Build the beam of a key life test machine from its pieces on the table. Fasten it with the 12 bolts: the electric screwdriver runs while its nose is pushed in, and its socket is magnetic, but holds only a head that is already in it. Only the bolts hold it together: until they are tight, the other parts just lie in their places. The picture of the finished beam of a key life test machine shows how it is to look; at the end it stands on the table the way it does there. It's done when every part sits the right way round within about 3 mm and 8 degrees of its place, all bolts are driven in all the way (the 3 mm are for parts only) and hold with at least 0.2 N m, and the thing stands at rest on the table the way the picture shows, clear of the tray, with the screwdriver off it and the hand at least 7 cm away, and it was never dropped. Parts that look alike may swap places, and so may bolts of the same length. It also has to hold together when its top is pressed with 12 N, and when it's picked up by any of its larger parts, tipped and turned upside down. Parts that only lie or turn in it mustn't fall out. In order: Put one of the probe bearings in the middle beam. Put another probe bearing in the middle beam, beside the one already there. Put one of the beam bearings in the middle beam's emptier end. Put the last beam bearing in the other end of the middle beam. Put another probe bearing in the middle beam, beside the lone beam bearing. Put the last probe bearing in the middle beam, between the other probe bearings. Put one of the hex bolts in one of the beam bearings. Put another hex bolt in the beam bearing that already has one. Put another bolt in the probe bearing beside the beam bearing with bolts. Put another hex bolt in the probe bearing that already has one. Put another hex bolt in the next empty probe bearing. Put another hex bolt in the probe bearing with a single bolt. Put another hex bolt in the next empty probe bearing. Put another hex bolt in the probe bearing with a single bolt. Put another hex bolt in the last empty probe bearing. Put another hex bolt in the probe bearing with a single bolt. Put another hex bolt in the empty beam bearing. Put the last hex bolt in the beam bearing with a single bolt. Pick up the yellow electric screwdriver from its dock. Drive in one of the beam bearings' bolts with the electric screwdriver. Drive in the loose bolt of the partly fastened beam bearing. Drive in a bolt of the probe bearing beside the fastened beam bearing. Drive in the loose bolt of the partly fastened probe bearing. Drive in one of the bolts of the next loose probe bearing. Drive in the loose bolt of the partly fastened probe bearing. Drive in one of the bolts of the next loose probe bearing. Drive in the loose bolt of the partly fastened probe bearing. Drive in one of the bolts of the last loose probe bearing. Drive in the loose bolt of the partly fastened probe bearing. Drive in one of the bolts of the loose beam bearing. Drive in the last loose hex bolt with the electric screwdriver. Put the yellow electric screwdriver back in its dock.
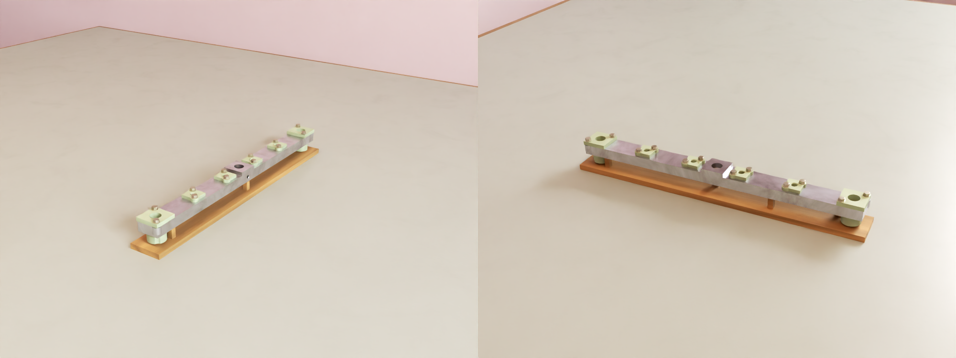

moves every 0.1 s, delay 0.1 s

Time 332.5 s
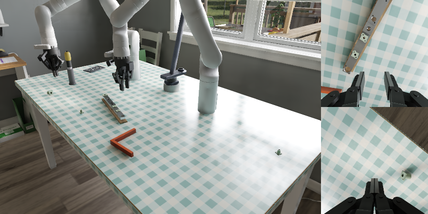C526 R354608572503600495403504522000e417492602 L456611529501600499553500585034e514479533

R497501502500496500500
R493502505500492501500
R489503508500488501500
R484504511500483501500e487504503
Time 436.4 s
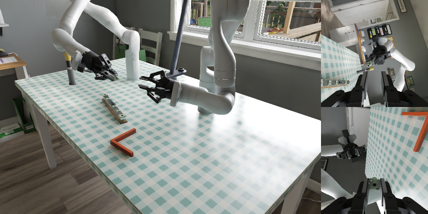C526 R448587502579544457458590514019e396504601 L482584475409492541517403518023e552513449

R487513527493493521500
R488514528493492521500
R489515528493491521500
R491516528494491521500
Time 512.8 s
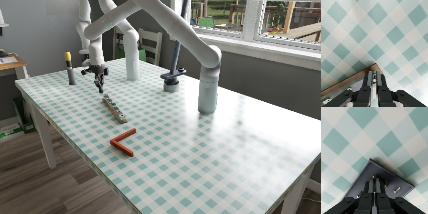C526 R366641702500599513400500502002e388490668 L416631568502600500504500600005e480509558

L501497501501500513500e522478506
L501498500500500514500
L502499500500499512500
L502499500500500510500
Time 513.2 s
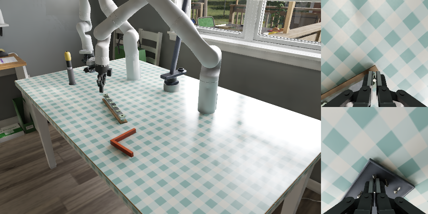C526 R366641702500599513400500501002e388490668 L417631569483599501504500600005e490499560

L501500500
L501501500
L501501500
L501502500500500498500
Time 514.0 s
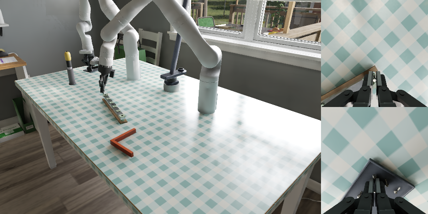C526 R366641702500599513400500501002e388490668 L418631569480598501504500600005e490499560

L497502500500500488500
L496502500500500487500
L497502500500500489500
L499502501500500492500
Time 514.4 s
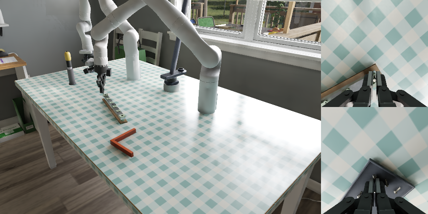C526 R366641702500599513400500501002e388490668 L417632569497600500504500600005e482507559

hold
hold
hold
hold
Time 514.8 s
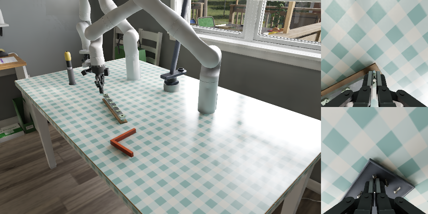C526 R366641702500599513400500501002e388490668 L417632569502600500503500600005e480509559

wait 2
L499499500
L499500499
L499501499
L500503499
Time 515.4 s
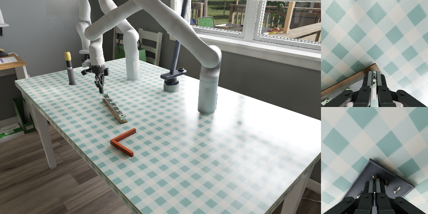C526 R366641702500599513400500501002e388490668 L416632569502600500504500600005e480509558

L501503500
L501503500
hold
hold
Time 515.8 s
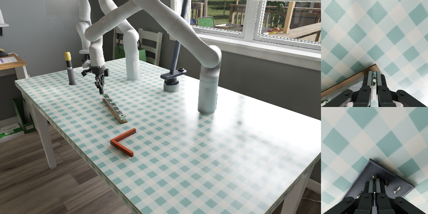C526 R366641702500599513400500501002e388490668 L416633568502600500503500600005e480510558

hold
hold
hold
hold
hold
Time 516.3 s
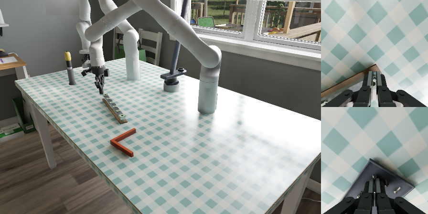C526 R366641702500599513400500501002e388490668 L416633568502600500504500600005e480510558

hold
hold
hold
hold
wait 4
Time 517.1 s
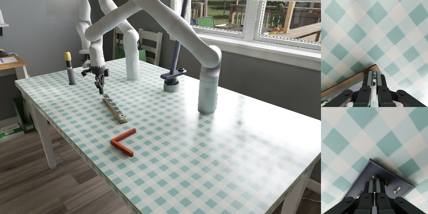C526 R366641702500599513400500501002e388490668 L416633568502600500504500600005e480509558

hold
hold
hold
hold
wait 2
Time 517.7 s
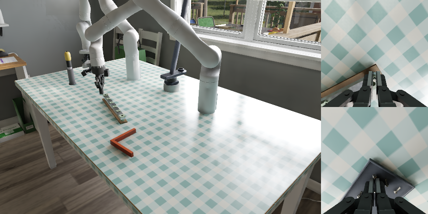C526 R366641702500599513400500501002e388490668 L416633568502600500504500600005e480509558

hold
hold
hold
hold
hold
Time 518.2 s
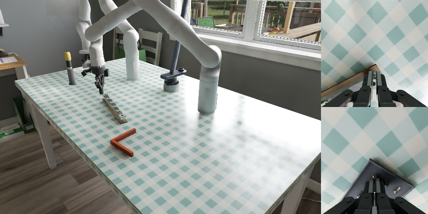C526 R366641702500599513400500501002e388490668 L416633569502600500504500600005e480509558

hold
hold
L500501501500500499514
L500501501500500499509
hold
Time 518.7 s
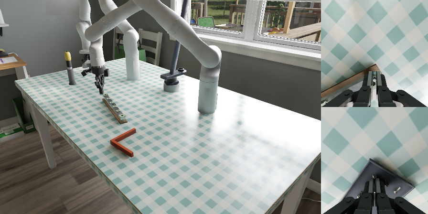C526 R366641702500599513400500501002e388490668 L416633569502600500504500600011e479510559

L499499499
hold
R500500500 L499497499
R500497500e500499493 L499495500
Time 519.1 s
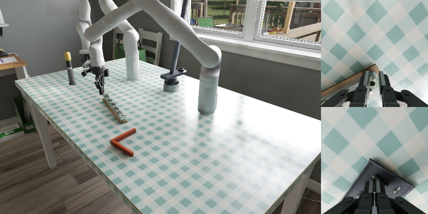C526 R366641702500599513400500501002e388490668 L417633569503600500504500600015e480510558

R501489497500500499500 L499491500501497500500
R502480493499500498500 L500487500502495500500
R504473487497500498500 L500484498503490499500
R507470480496499497500 L500483499505486498500
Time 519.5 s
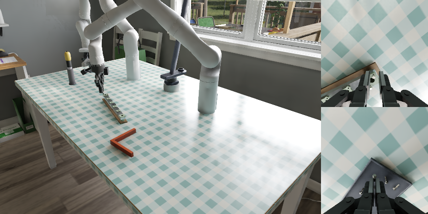C526 R367635700502599511400502502002e393486663 L416629569502600502498498600015e481508557

R510471471495499496500 L499483498506482497500
R514474464494499494500 L499483497507479497500
R517477458493499494500 L500484497508477496500
R518480453493498494500 L500486496509476495500
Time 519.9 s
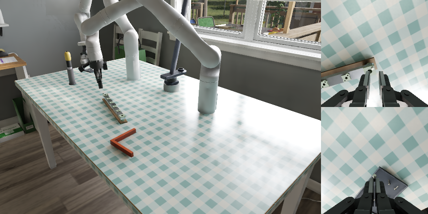C526 R371623688507600504400507500002e405479657 L416621568504599512471490595015e482505552

R519485451493498495500 L499486495509477494500
R518488451493499495500 L499486495508477493500
R519490450493499495500 L500487495508477492500
R519491449493499495500 L500486495508478492500
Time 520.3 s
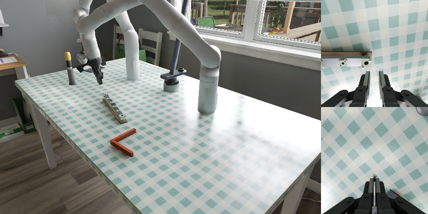C526 R379617667514599495401514497002e414476653 L416616566507596526439483577015e482504545

R519492449493499495500 L498485494508478491500
R518492450493499495500 L498486495508478490500
R519492451493498495500 L499488494508478489500
R519493452493498495500e508498492 L499487495508479489500
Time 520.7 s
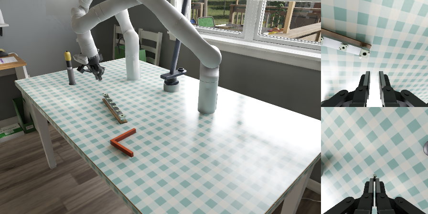C526 R387613646521597486402520493002e419474650 L415609564508592539415486551015e480505539

R519493452492499496500 L498485495508479488500
R519494452492499496500 L499486495507480487500
R518494452492499496500 L499487495507480486500
R517495451493499495500 L499486496507480486500
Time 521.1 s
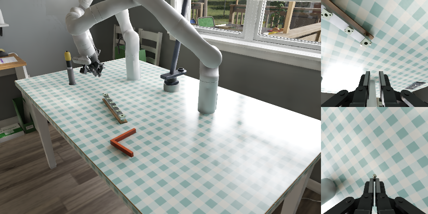C526 R395610626527593477404525489002e422474647 L415603562510585551402498521015e479506533

R517495450492499495500 L499487496507481485500
R517494449492499496500 L499487497508482485500e493509490
R517494450492500496500 L499491499507483485500
R517494451492500496500 L500495502506484486500
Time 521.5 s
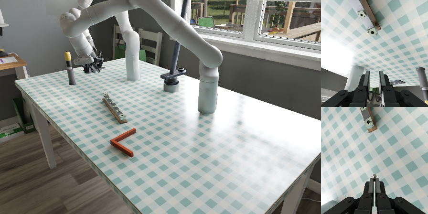C526 R403608604534589468406530485002e421474643 L414597560511577563402519494015e477509529

R517494452492499496500 L501500506505488488500
R518492453493499496500 L501502507504492492500
R516492458494500497500e500502488 L501503507503495495500
R512492464494500498500 L502505506
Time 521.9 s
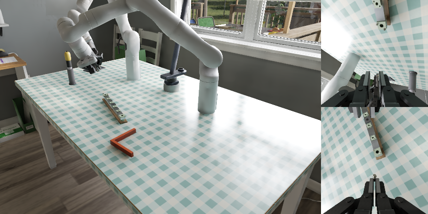C526 R410605585539583461408534480002e420475639 L414597563512571569408534480015e475511528

R508495474495500498500
R505496483 L500501502500500500500
R502498491498500499500
hold
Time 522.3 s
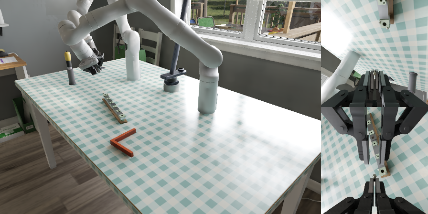C526 R414603575541580457409535478002e420476637 L415598564512571570409536479015e475511528

hold
hold
hold
hold
hold
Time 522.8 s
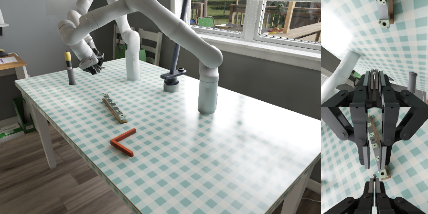C526 R414602574542580456409535478002e419476637 L414598564512571570409536479015e475511528

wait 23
L501501500
L501503503501500500500
L501505505
L501507507502500500500
L500507507
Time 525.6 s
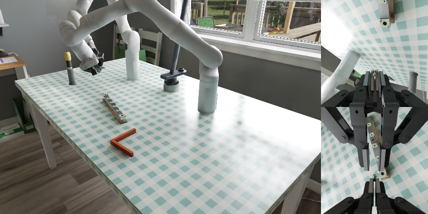C526 R414602574542580456409535478002e419476637 L415600565512570571409536480015e475512528

L500506505
L500502503
hold
hold
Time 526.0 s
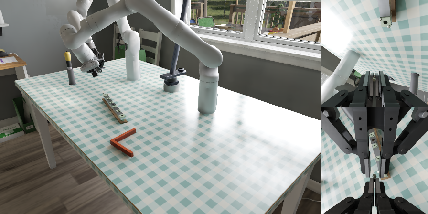C526 R414602574542580456409535478002e419476637 L415602567512569571409536480015e474512529

L500500500
L500500500500500501485
hold
L500500500500500500500
hold
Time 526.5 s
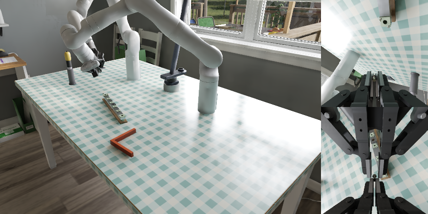C526 R414602574542580456409535478002e419476637 L415602567511569571409535480005e475512529

hold
hold
hold
hold
hold
hold
hold
L500500500
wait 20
R500500500500500500514
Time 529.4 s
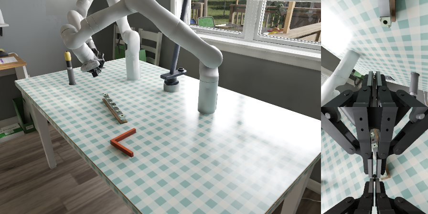C526 R414603574542580456409535478002e419476637 L415602567511569571409536480005e475512529

R500500500500500500503
hold
R500500502 L500499499
R500500505500501500500 L500497497
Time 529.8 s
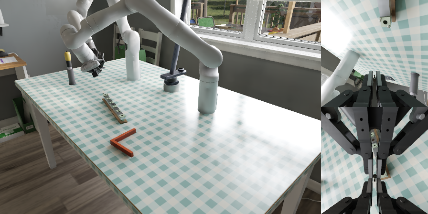C526 R414603575542580456409535478008e419476637 L415602567512569571409536480005e474512529

R498499511502503499500 L500495494499502503500
R496498517504506498500 L500494492498504506500
R494496525506509497500 L501495491497507510500
R493493531509513496500 L503497489495510513500
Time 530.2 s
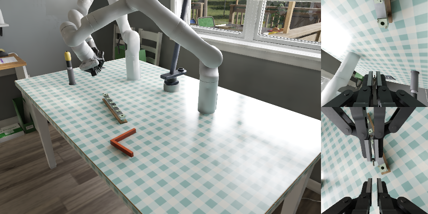C526 R413602582540581457409539487008e422475640 L415600564510572569405528485005e476509528

R489491535511517495500 L505499489494513516500
R489491538513519493500 L507503491492515518500
R487492540513520493500 L509507494491517519500
R486492540513521493500 L509508494491517519500
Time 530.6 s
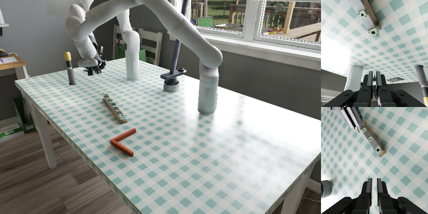C526 R408598597536584460413546519008e429472646 L418601560504580560400502505005e483502530

R485493539514522494500 L509509494491518517500
R484494539514522494500 L509510495490518517500
R484495540513522495500 L509510496490518516500
R484497541512522495500 L509511496490518516500
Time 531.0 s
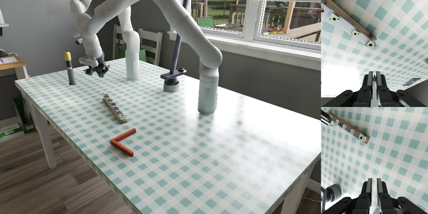C526 R401595614531588465429546554008e433471650 L422605558498587549407480532005e490495533

R483498541512522495500 L509512496489519515500
R482498541512522495500 L509512497489520514500
R482499540512523496500 L509512498488520513500
R481500540512523496500 L509512497488520513500
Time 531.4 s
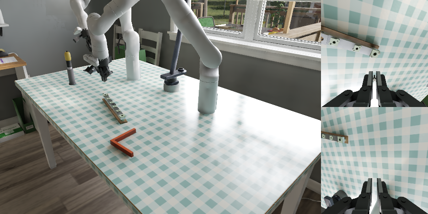C526 R394594631527592470455539580008e433470652 L426611556491593536427470561005e496490536

R481502540511523497500 L508511498488520512500
R481503540511523497500 L507512498487520511500
R482503539510524498500 L506512497486520510500
R482503540510524498500 L507513498486521509500e508496515
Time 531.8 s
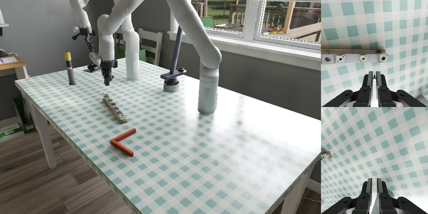C526 R386595648521595476487527595008e430471652 L429616555485596522454473585005e500487540

R481504540510524498500 L506512498486521509500
R482506540509524498500 L505513498486521508500
R482508539509524499500 L504513498487520507500
R483510539509524499500e478507495 L504514499487518505500
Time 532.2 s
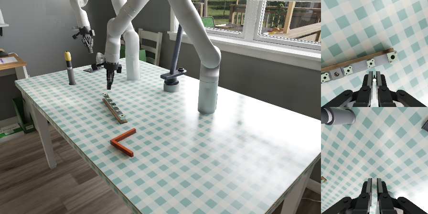C526 R379597665516597481523515596008e422473651 L431621554478597509485487598005e503486545

R482513538508524500500 L503515499489514504500
R482516537508524500500 L502513500492511503500
R482519536508524501500 L501510499495507502500
R483520533507524501500 L501507500
